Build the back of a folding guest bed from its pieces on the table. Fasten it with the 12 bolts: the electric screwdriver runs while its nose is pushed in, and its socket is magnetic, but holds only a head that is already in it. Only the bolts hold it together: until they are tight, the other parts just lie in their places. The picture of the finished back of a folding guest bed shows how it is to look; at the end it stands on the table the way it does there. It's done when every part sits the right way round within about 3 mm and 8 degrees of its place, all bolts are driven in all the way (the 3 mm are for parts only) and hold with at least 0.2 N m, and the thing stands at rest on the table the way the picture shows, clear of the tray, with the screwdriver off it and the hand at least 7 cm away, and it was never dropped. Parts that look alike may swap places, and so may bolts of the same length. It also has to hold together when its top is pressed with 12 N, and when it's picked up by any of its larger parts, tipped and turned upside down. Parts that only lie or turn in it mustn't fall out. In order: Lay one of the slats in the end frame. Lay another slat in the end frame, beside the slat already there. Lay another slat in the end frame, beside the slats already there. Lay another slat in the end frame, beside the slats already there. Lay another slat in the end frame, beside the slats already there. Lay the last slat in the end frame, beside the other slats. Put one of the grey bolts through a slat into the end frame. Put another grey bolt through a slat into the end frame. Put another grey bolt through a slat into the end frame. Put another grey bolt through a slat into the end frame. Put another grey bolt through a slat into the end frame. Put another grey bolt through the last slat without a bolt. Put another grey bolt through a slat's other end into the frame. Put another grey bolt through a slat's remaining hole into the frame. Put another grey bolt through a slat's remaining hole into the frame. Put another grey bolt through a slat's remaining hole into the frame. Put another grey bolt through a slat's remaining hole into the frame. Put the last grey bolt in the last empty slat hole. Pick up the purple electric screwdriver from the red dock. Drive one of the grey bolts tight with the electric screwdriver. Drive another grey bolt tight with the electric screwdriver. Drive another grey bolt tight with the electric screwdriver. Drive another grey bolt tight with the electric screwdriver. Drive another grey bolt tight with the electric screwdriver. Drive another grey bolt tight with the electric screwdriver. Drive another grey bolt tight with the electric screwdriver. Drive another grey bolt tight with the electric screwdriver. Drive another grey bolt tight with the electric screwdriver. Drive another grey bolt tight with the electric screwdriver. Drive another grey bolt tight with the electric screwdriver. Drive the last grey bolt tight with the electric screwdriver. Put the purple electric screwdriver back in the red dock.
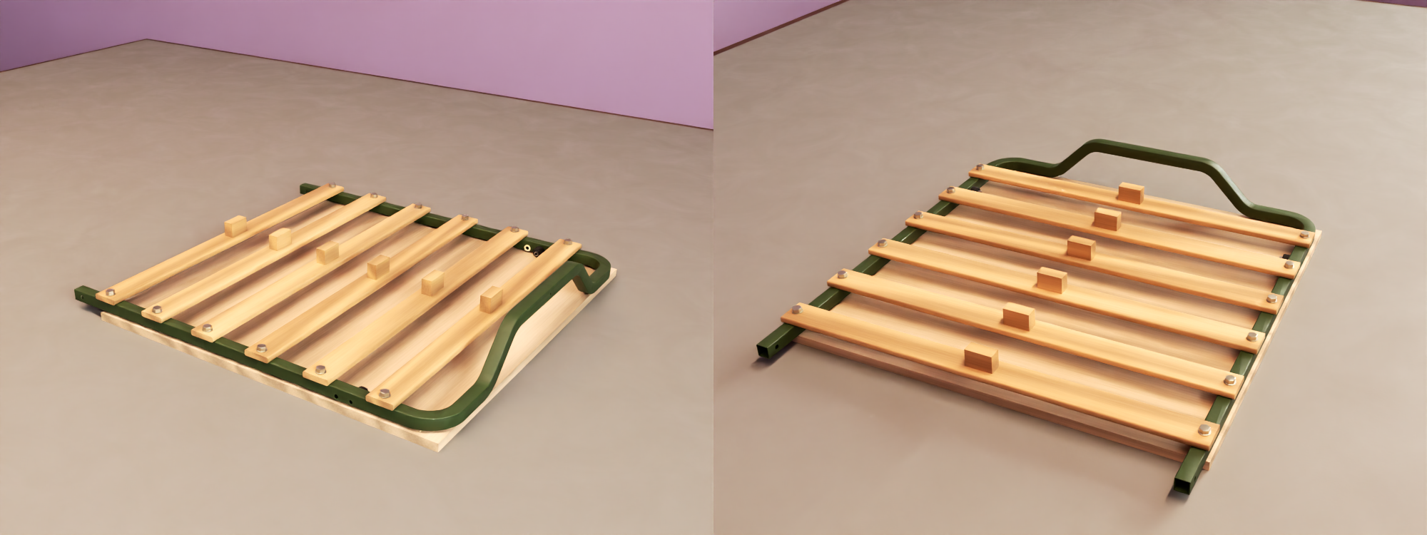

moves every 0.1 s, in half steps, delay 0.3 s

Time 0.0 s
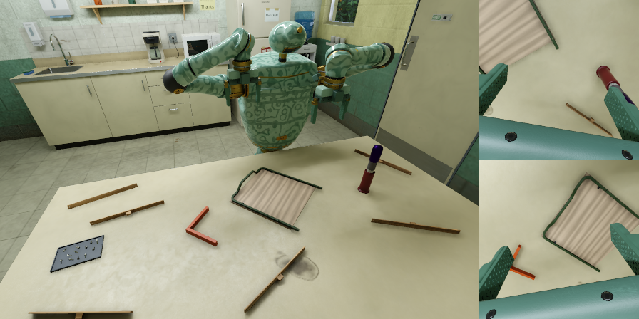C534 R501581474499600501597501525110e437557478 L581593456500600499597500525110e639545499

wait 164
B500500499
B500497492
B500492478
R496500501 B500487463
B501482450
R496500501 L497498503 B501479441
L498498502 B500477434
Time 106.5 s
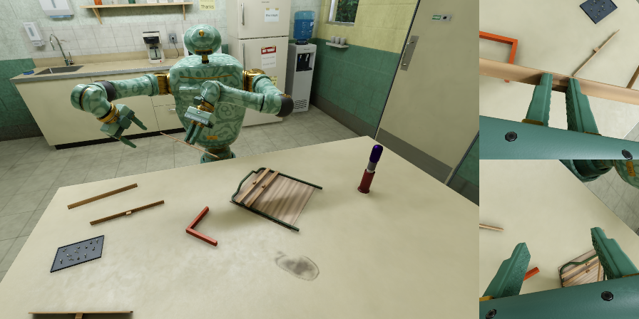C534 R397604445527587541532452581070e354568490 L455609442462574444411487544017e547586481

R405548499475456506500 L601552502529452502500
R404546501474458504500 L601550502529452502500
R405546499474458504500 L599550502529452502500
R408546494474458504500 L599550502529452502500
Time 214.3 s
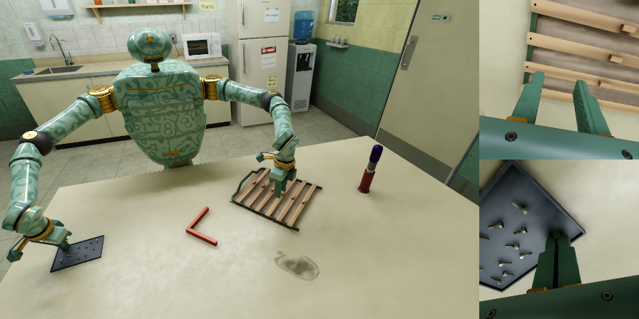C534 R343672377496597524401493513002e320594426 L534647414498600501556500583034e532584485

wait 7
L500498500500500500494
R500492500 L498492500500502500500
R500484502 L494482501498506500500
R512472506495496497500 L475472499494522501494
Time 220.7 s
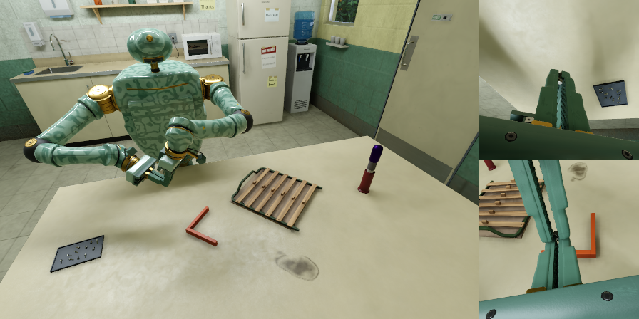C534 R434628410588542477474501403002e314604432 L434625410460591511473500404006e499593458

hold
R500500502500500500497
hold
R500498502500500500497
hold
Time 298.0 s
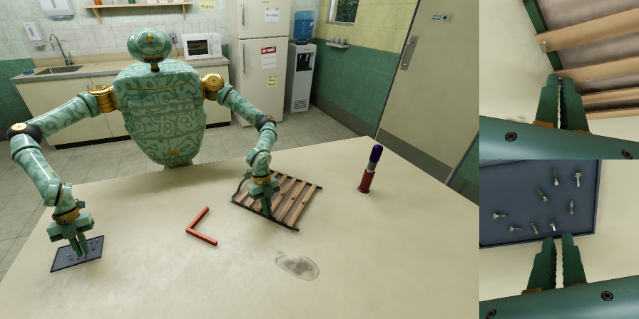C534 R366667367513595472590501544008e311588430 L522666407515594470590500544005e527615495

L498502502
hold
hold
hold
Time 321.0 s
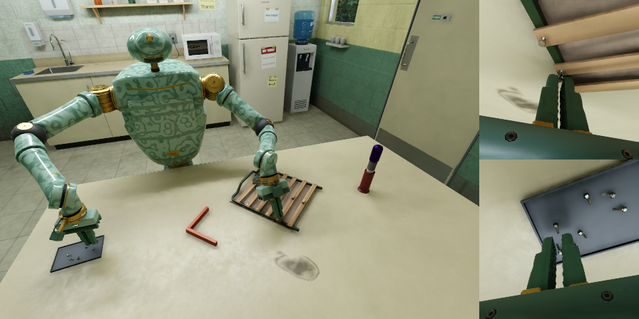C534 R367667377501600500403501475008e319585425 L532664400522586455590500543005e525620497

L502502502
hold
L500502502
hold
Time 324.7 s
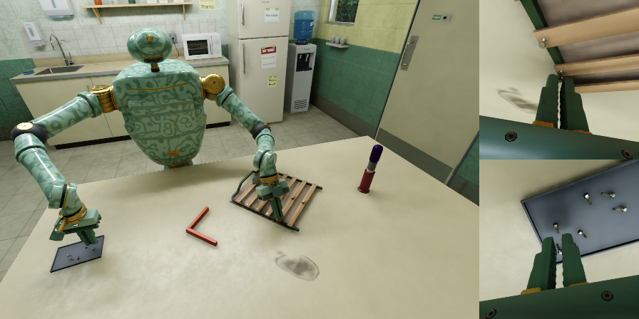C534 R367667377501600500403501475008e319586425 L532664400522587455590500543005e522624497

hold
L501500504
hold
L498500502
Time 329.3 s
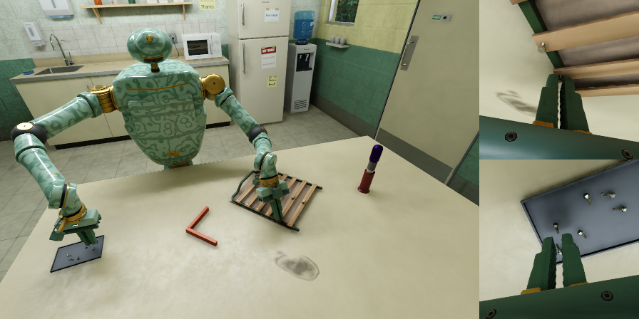C534 R367667377501600500403501475008e319586425 L532666400521587455590500543005e518629496

hold
L498502502
hold
hold
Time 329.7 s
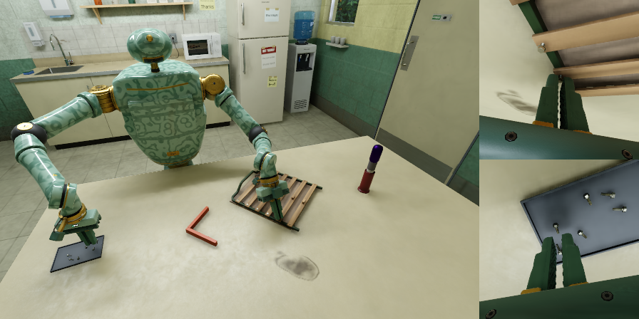C534 R367667377501600500403501475008e319586425 L532666400522586454590500543005e518629497

hold
hold
hold
hold
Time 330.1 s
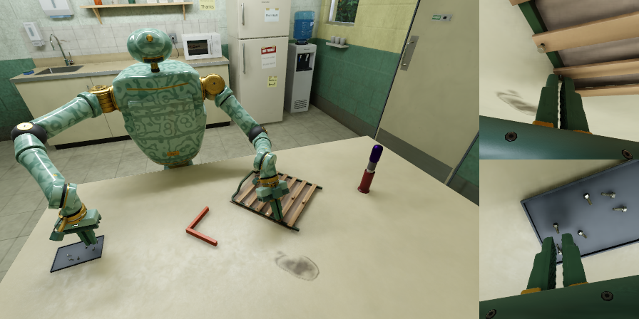C534 R367667377501600500403501475008e319586425 L532666400522586454590500543005e518629497

hold
hold
hold
hold
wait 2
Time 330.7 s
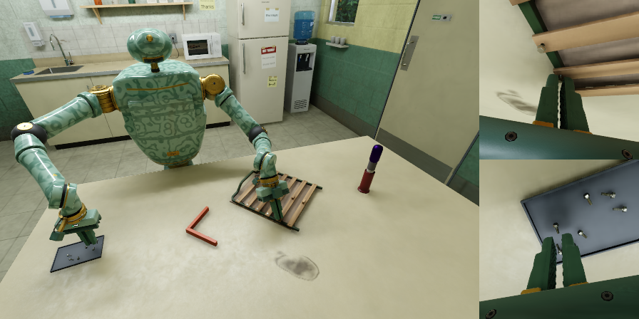C534 R367667377501600500403501475008e319586425 L532666400522586454590500543005e518629497

hold
hold
hold
hold
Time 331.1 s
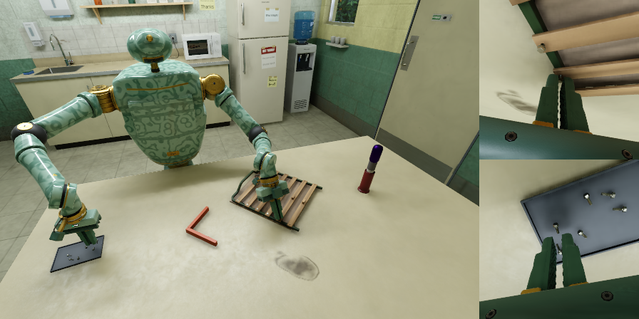C534 R367667377501600500403501475008e319586425 L532666400522586454590500543005e518629497

hold
L498502502500500500508
hold
L500500502500500502515
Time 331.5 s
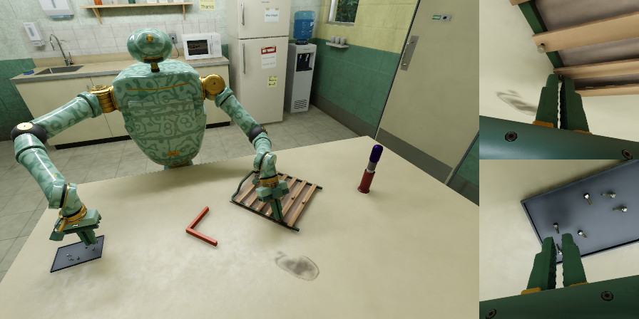C534 R367667377501600500403501475008e319586425 L532666400522586454590500543005e518629497

L500500502502500502510
hold
hold
hold
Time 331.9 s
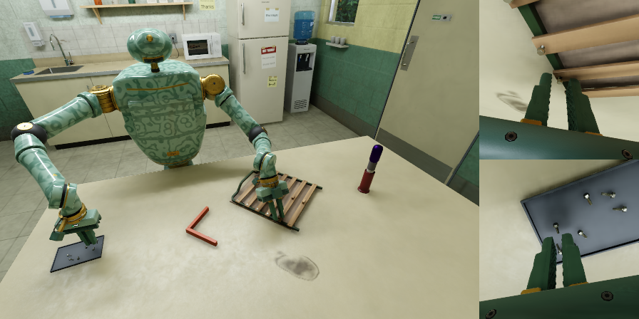C534 R367667377501600500403501475008e319586425 L532666401521586455590500543020e518629497

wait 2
R500506502 L500496502
R498514502 L498490502
R498520502 L498474502
R500520502 L500454500
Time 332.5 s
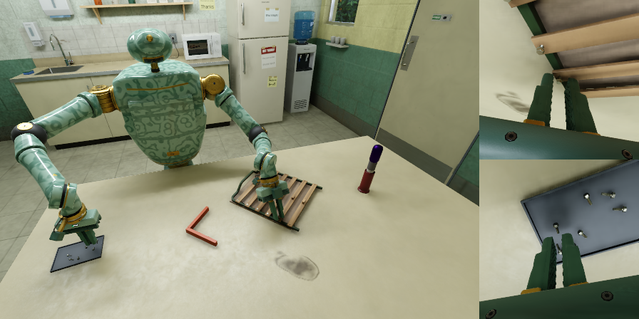C534 R367667377501600500403501475008e319586425 L532666401521587455590500543015e518629497

R500516502 L500452500
R500510500 L502462500
R500504500 L502476500
R500502500 L500490500
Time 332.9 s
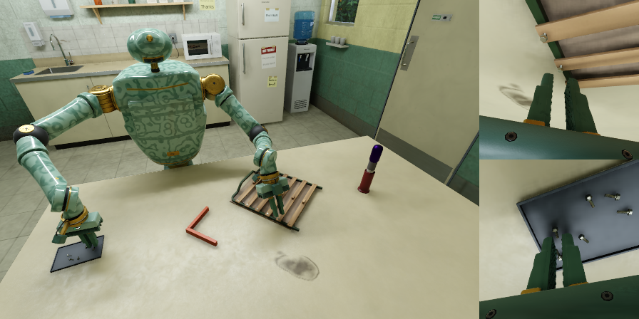C534 R367671378501600500403501475008e320588425 L532659401522587455590500543015e519627496

hold
hold
hold
R500498502500500500497
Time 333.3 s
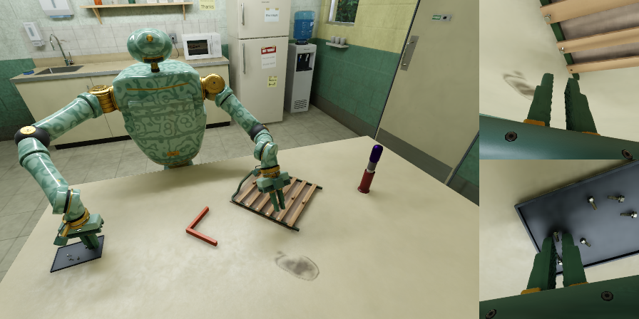C534 R367672377501600500403501475008e321589425 L532655401521587455590500543015e520626495

hold
R498498500500500500497
hold
hold
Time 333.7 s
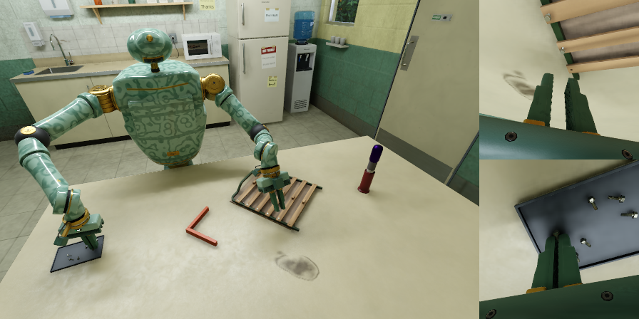C534 R367672377501600500403501475002e321589425 L532655401521587455590500543015e520626495

R500500502500500498508
hold
R500500500500500500500
R500498500
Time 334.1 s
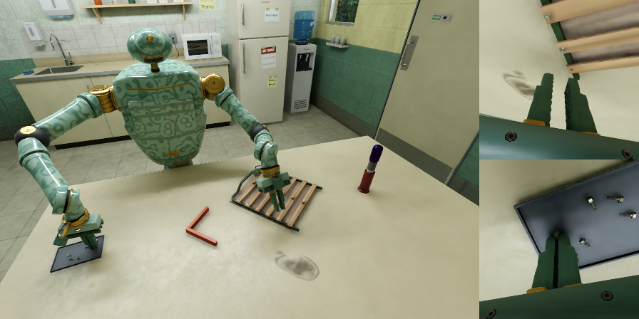C534 R367672377501600500403501475002e320589425 L532655401521587455590500543015e520626495

hold
hold
hold
hold
hold
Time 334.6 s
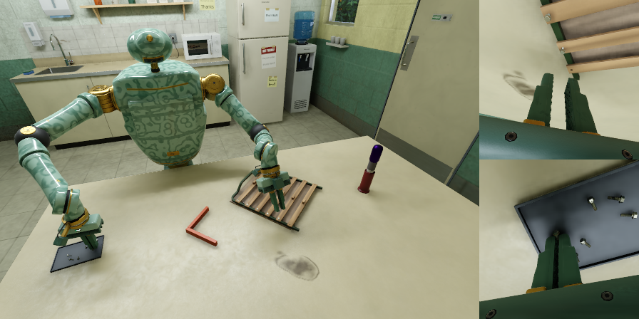C534 R367672377501600500403501475002e320589425 L532655401521587455590500543015e520626495

R500496500 L500498502
R500488500 L500494502
R504478501498498498500 L494488501500502500500
R519468504494492493500 L482476500502512498500
R541464511490484484500 L461468501503528497500
R570468517481474471500 L436468500509548496500
R593474522475466463500 L415470497511564493500
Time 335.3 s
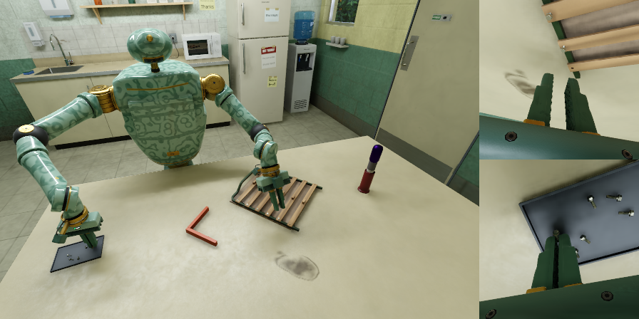C534 R369668377504600498404503472002e319587426 L530652401520587455592499540015e520625495

R604474523472462459500e480514511 L405470495513572493500e489490472
R610472524469460456500 L403470498515576493500
R613474526471460455500 L401468498515578493500
R611476528471460455500 L400468500515576494500
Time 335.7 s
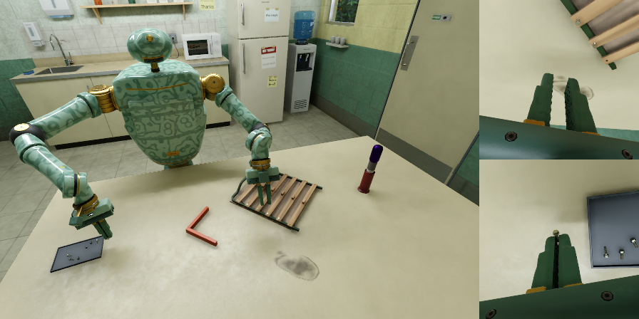C534 R388662382530594485416518449002e314588428 L514645400504590456600493496015e520623491

R610474530469460456500 L400468502513576495500
R608472533469460456500 L399468505513576493500
R606472533471460455500 L397468509515576493500e462468441
R604472534471460455500 L399468509515576493500
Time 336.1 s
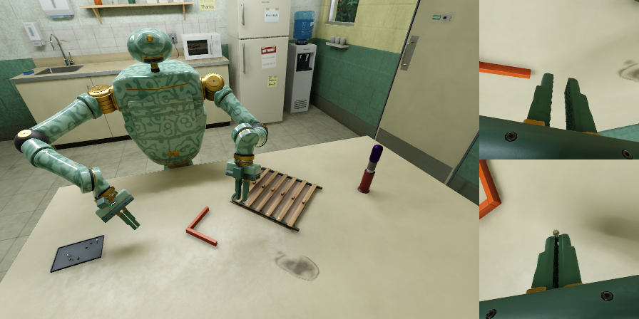C534 R413656387563575480444526422002e315596429 L492639400487594469580491441015e516617481

R602472532470460458500 L403472506513572495500
R599472531470462460500 L411480504511564495500
R597472531472464459500 L427494504509550496500
R589472529475468461500 L448508504505534497500
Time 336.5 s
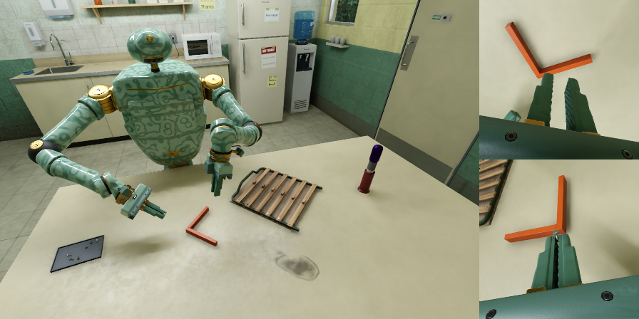C534 R436650395588547490479519404002e323608429 L470632402480597489535496406015e507609468

R565480522481476470500 L467522501502516500500e467516489
R538488516490486482500 L479526499500504500500
R516494509496494493500 L490518500
L498508500
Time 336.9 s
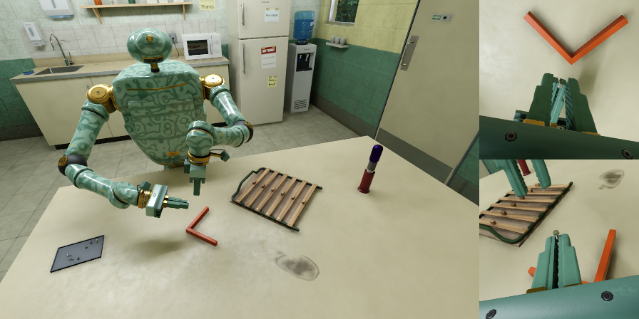C534 R454644400597521507506503400002e339625435 L458634402481598499508500400015e498608462

hold
hold
hold
hold
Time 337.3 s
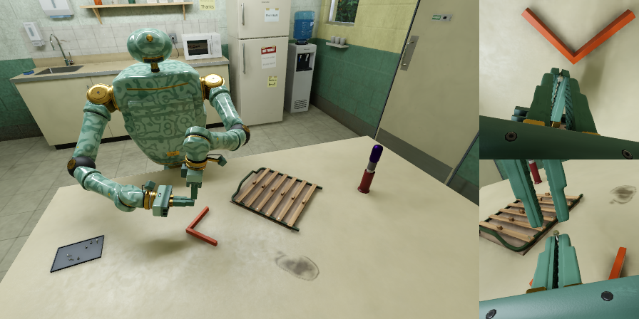C534 R456643401598518509509501400002e341626436 L457636402481598499508500400015e496610463

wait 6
L498500500500500500497
L496506499500500500507
L494514499
L492514502
L494512501
L498506500
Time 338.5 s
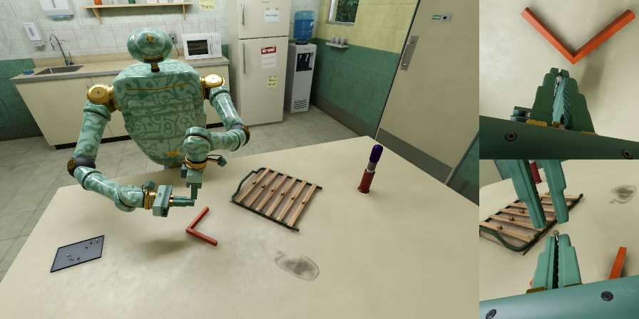C534 R456643401598518509509501400002e341626436 L456638401481598499508500400012e495611463

hold
hold
L500498500500500500497
hold
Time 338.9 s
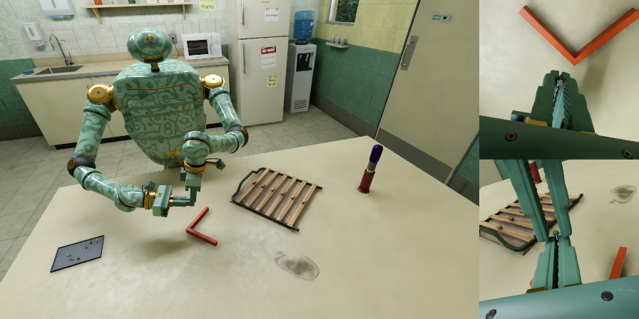C534 R456643401598518509509501400002e341626436 L455640401481598499508500400012e495612463

L500500502500500500497
L500500502
hold
hold
